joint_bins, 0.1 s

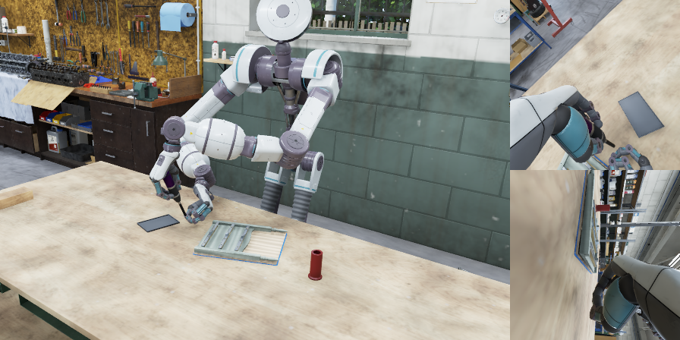R joints 44 41 -67 106 -27 -31 15, 677 -53 798, 83 -14 -53, 27 95 18, 0, tips 24 52 133, 28 65 135, 9 55 81. L joints 75 11 -58 77 47 -96 39, 747 -70 950, -42 10 -90, -88 19 44, 21, tips 19 -32 152, 34 -71 154, 6 -76 153. Torso joints 526. Base. Camera 1921 1086 1608, -79 -52 -33, -56 83 3

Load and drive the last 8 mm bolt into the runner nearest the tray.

128 128 128 128 128 128 128 1 128 128 128 128 128 128 128 128 128 128 128 128 128 128 128 128 14 128 128 128 128 128 128 128 128 128 128 128 128 128
